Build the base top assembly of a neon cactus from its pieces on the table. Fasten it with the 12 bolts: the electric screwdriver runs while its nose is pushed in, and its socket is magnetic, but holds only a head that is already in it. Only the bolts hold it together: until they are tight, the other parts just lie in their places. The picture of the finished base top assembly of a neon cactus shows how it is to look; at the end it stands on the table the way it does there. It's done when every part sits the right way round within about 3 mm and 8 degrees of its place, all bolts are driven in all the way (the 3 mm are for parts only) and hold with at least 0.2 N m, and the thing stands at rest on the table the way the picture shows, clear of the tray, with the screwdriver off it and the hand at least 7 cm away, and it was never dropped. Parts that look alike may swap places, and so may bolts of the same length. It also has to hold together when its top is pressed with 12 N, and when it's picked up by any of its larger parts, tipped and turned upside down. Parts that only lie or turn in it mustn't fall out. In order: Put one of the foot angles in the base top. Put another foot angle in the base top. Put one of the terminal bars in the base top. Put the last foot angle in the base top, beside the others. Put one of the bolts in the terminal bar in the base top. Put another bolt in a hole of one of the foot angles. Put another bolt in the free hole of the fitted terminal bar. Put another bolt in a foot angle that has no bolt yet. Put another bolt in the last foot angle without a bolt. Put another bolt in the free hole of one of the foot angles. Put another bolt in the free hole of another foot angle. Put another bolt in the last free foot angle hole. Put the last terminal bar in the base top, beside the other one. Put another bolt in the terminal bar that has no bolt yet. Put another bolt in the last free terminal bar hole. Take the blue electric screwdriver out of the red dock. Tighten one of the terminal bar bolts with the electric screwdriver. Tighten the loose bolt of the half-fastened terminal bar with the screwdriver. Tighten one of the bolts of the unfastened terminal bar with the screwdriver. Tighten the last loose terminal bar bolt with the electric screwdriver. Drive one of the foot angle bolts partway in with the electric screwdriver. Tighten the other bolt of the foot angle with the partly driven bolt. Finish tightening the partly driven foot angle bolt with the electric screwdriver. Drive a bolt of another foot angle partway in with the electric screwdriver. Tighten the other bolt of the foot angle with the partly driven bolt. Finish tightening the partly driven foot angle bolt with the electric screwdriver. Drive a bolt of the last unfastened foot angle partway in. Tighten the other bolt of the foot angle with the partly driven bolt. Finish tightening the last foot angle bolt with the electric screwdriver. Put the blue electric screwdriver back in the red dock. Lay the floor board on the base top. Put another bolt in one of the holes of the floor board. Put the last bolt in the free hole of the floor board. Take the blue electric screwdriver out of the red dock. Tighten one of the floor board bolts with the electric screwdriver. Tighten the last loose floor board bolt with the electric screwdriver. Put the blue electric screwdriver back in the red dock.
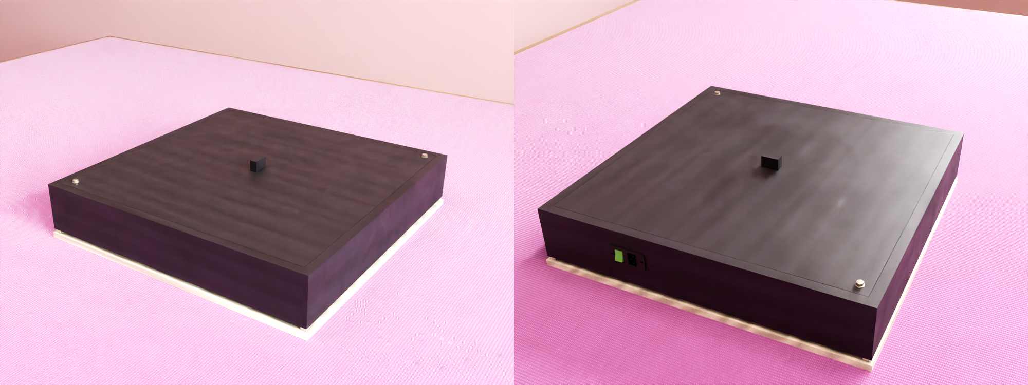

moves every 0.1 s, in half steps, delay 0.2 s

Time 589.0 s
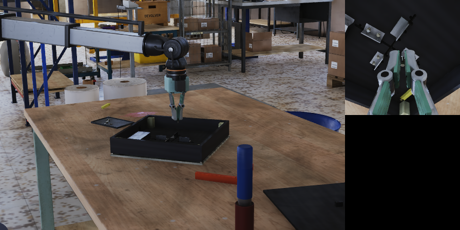C514 R502620721499600498596501527006e479561732

R515518486480530498500
R510518490482524499500
R507518492487516499500
R505518496
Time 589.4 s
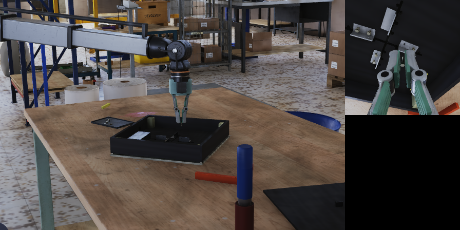C514 R505622719499599487600501506006e482564736

R503518499
R502516501
R500510500
R500506500
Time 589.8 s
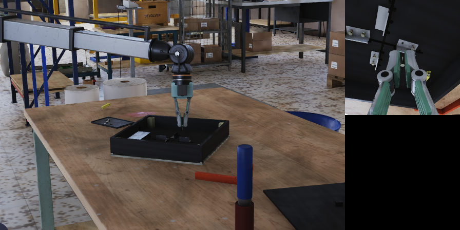C514 R506625718498598482600501499006e483567738

hold
hold
hold
hold
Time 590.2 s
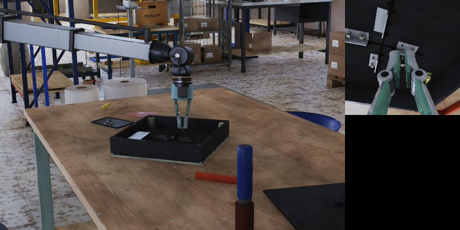C514 R506627718498598481600501499006e483568738

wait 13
R500506500500502500500
R500514500500504500500
R500522500500506500500
R500526500500508500500
R498526499500508500500
R498524499
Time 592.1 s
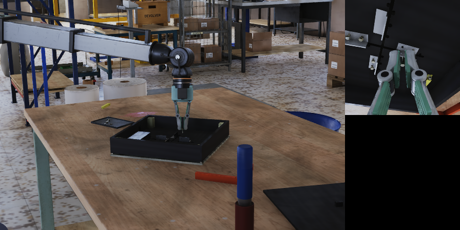C514 R506628718498598482600501497006e484569738

R498522499500504500500
R500518500
R500512500
hold
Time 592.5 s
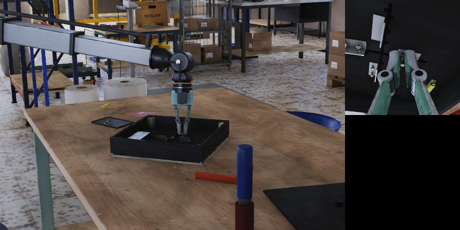C514 R505632718497598482600502494006e484573738

hold
hold
hold
hold
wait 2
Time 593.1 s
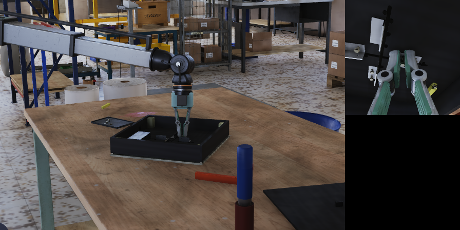C514 R505634718497598482600501493006e484574737

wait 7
R500500500501500498500
R500500500500500496500
hold
hold
R500500500501500498500
hold
hold
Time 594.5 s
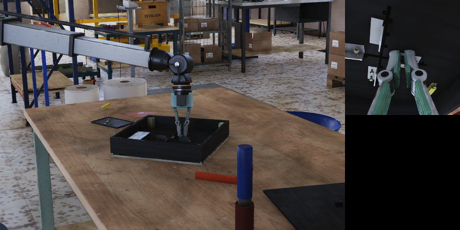C514 R505634718499598482600500493006e483574737

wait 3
R500502500
hold
R500504500
R500504500
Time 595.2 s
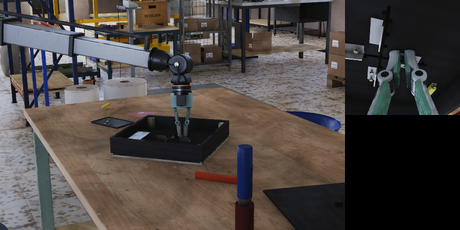C514 R505634718500598482600499493006e483574737

R500504500
R500504500
R500504500
R500506500
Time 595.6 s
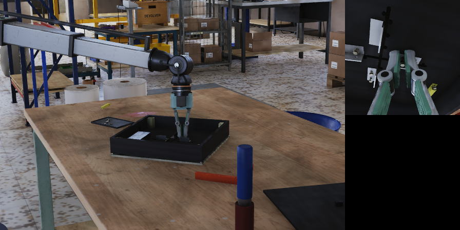C514 R505634718500598482600499493006e483575737

hold
R500504500
R500504500
R500504500
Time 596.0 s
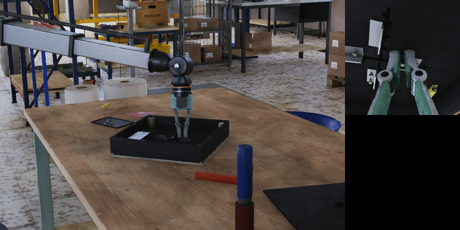C514 R505635718500598482600499493006e483575737

R500504500
R500504500
R500504500
R500504500
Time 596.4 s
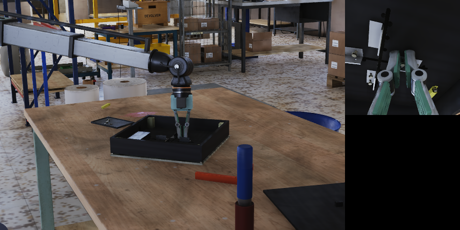C514 R505635718500598482600499493006e483576737

R500504500
R500504500
hold
hold
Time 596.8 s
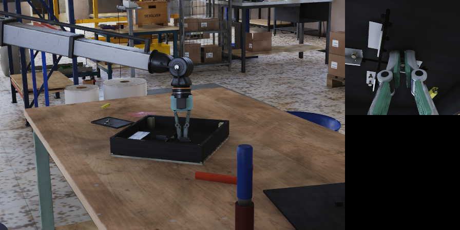C514 R505636718500598482600499493006e483576737

R500500500
hold
hold
hold
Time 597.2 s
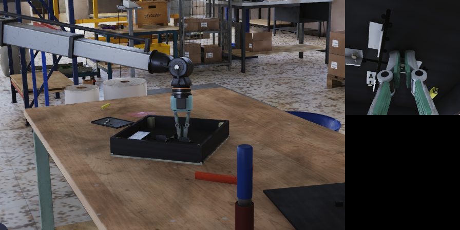C514 R505636718499598482600499493006e483576737

hold
R500500500500500500515
R500500500500500500504
hold
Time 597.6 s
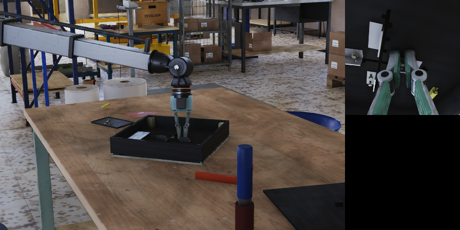C514 R505636718500598482600499493006e483576737

hold
hold
hold
hold
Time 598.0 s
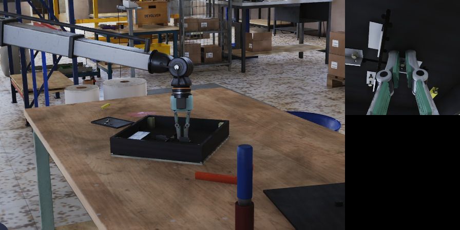C514 R505636718500598482600499493011e483576737

hold
hold
hold
hold
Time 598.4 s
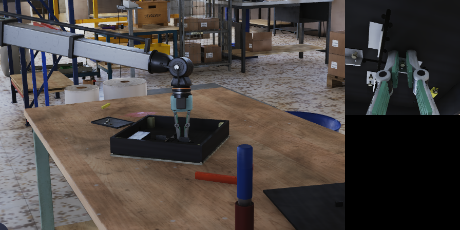C514 R505636718500598482600499493011e483576737

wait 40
R500498500
R500492500
R500484500
R500472500
R498460503500498500504
R495448513500490500500
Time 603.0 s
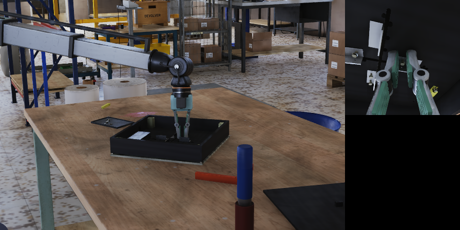C514 R505635718500598482600499493010e483576737

R488444525500480500510
R480448539502468501500
R473456547502458501506
R469464554502452501500
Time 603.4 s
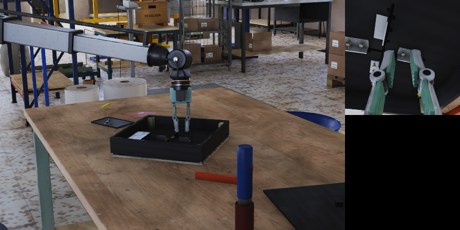C514 R505628719500598482600499497020e481569739

R469470558503448499506
R468476560503448499500
R466480559502448501506
R467484557502448501500
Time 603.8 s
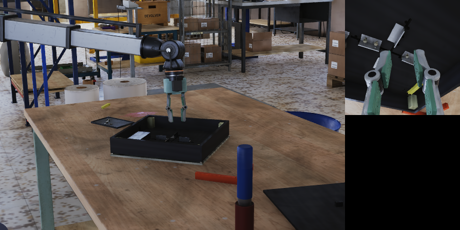C514 R500622727504599484598499521033e475564745

R467488557502448501505
R466488559502448501500
R466490559502448501506
R465490561502448501500
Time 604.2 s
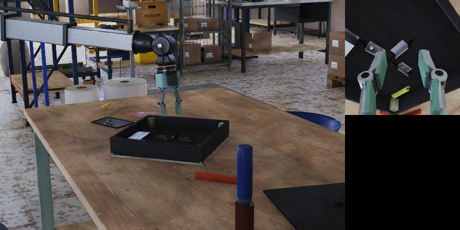C514 R495619736508599486588499547045e468561752

R465492561503448502506
R466492559501448503500
R466492559501448503505
R468492560501448503500
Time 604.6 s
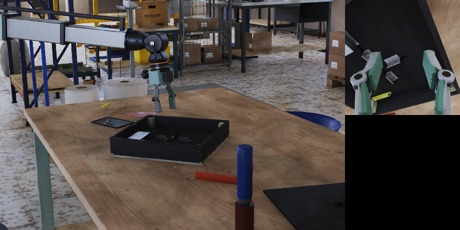C514 R490618745511599490572499569059e461559759

R468492560501450503506
R471492559501450503500
R471494559502450501505
R470494561502448501500
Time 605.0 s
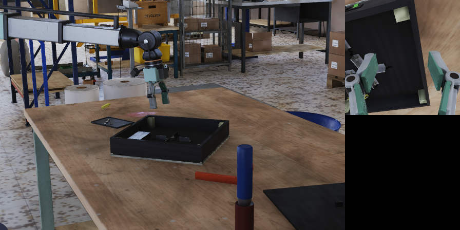C514 R485617754512599493551499586071e455558766

R470494561501448503505
R467494562501448503500
R468494560501448503506
R466496559501448503500
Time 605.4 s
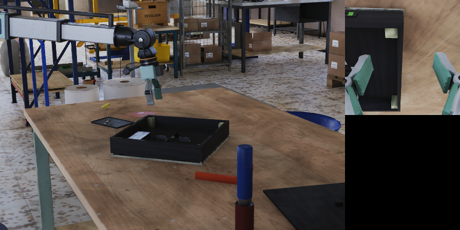C514 R481616763513599497526499597083e450557772

R466496559501448503500
R465496561501448503500
R464496560501448503500
R465496558501448503500
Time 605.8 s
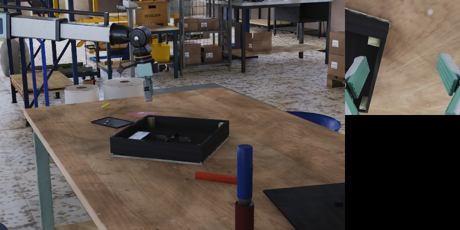C514 R476615772512599501498499600089e445556778

R465498558499448502500
R466498559499448502505
R465500561499448502500
R465500558499448502500
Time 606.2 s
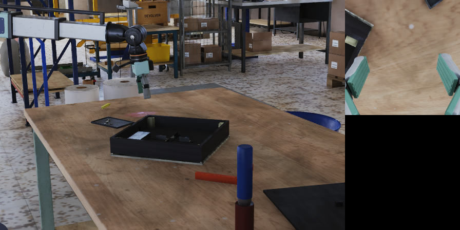C514 R471614781510599504471499596089e441556785

R466500559499448502500
R466500559499450502497
R466500559499450502500
R466500559499450502500
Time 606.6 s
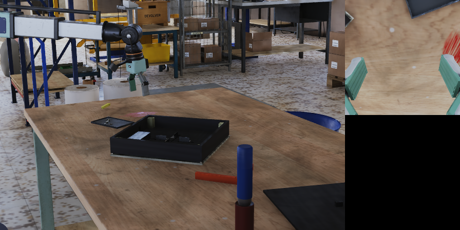C514 R465614791508599506446500584094e436555792

R466500559499448502500
R466500559499448502500
R465502561499448502500
R465504561499448502500
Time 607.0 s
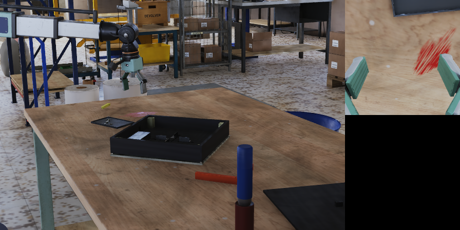C514 R461614800506600507425500566091e432555800

R465504561499448502500
R468504560499448502500
R468502560497448501500
R469502558497448501500
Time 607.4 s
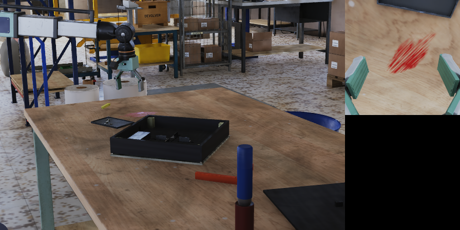C514 R456614808504600507411500546091e429556808

R467502557497448501500
R467502557497448501500
R466504559497448501500
R466504559498448499500
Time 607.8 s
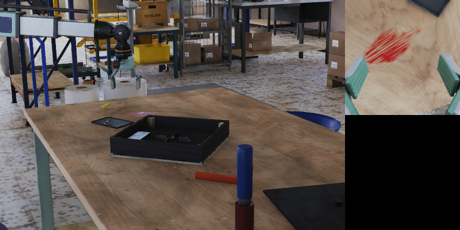C514 R451615818501600507401500517091e425556816

R465506558500450500500
R465506558500450500500
R465506558498450499500
R466506559498448499500
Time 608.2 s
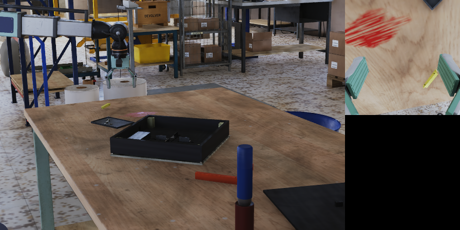C514 R446616827500600505401500489091e420556824

R468506560498448499500
R468508560498448499500
R468510560498448499500
R465512558498448499500
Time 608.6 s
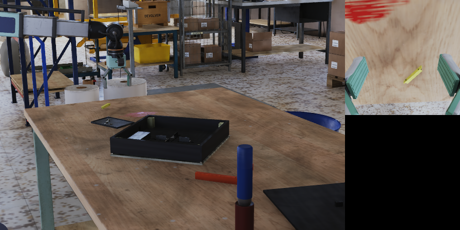C514 R440617836499600504407501463091e416557832

R465512558498448499500
R466514559498448499500
R468516560498448499500
R468518560498448499500
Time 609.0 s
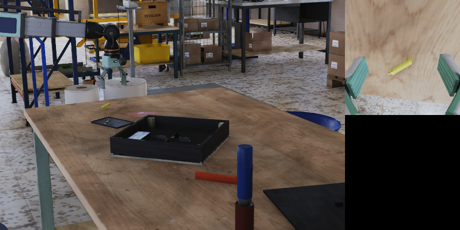C514 R435618845499600503421501439091e411558841

R466520559500450500500
R466522559500448500500
R467528557501450498500
R469538554499454497500
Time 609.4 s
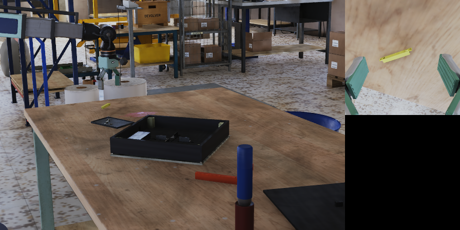C514 R430621855499600501440500420091e406560849

R474546545499462497500
R483550530
R491548516
R497540505
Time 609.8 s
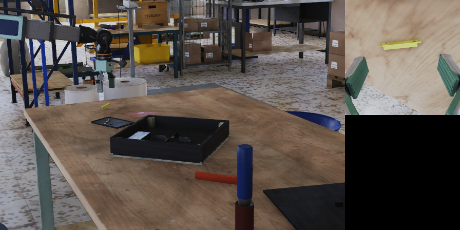C514 R426625862499600501460501408091e401565856

R499530502
R500520500
R500514500
hold
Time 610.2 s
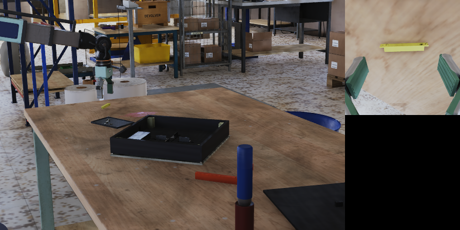C514 R424633865500600501467500406091e401570858

hold
hold
hold
hold
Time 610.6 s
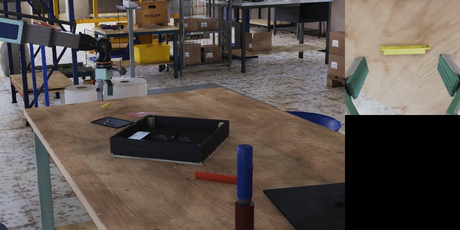C514 R424634865500600501467501406091e401572858

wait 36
R500500500499500497500
R501502498497500489500
R501504498493500480500
R501504498490500469500
R501506498487500463500
R502506497486500460500
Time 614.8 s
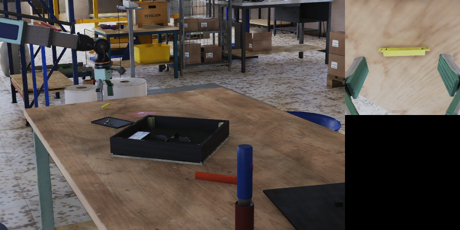C514 R424635865506600499467501406091e398572858

R501506498486500460500
R501508498486500460500
R501508498485500457500
R501508498485500457500
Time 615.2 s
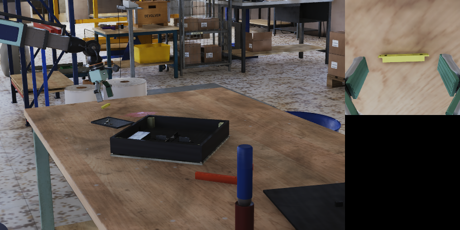C514 R425636864526596491467500406091e388574861

R501510498485500457500
R501508498487500458500
R500510500486498460500
R500510500486498460500
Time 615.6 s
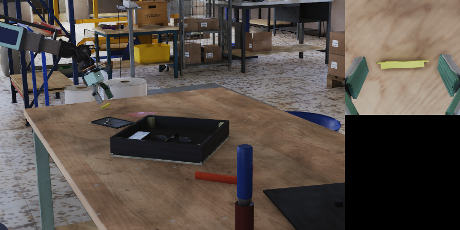C514 R425637864546587484466500406091e378579864

R499512502484498459500
R499512502485500457500
R499512502487500458500
R499512502487500458500
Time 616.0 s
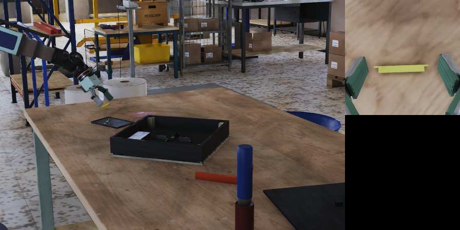C514 R425639864563574477467500406091e369586866

R499512502488500464500
R499510502490500469500
R500506500493500480500
hold
